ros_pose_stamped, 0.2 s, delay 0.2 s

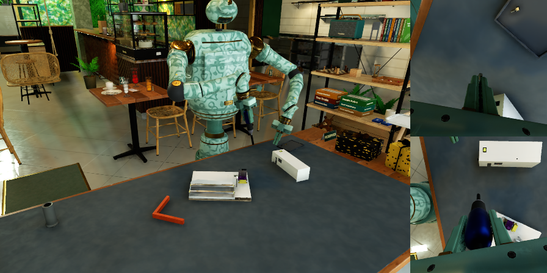R 383 -49 1033, 0 27 -96, 100 7 2, 35. L 322 213 824, -2 -38 -93, 85 49 -22, 3. Base. Camera 1427 -906 1505, -79 47 -39, 51 86 0
right_pose: {position: {x: 0.3833, y: -0.0492, z: 1.0329}, orientation: {x: -0.673, y: -0.727, z: -0.101, w: 0.092}}
right_gripper: {position: 0.0346}
left_pose: {position: {x: 0.3222, y: 0.2125, z: 0.8240}, orientation: {x: 0.475, y: 0.858, z: -0.173, w: 0.085}}
left_gripper: {position: 0.0025}
base: {forward: 0.0000, left: 0.0000, turn_left: 0.000}

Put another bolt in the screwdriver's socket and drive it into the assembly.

right_pose: {position: {x: 0.3488, y: -0.0181, z: 1.0377}, orientation: {x: -0.617, y: -0.773, z: -0.116, w: 0.091}}
right_gripper: {position: 0.0243}
left_pose: {position: {x: 0.3290, y: 0.1697, z: 0.8336}, orientation: {x: 0.145, y: 0.950, z: -0.273, w: 0.033}}
left_gripper: {position: 0.0056}
base: {forward: 0.0000, left: 0.0001, turn_left: 0.000}
